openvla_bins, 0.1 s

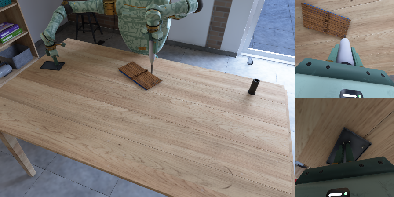R -666 -260 1640, -1 73 69, 55 58 -61, 9. L 26 -281 1292, -1 73 68, 72 48 -50, 36. Base. Camera 948, 1 -73 -68

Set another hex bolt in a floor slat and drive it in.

128 129 128 128 128 128 21 128 128 128 128 128 128 60 128 128 128
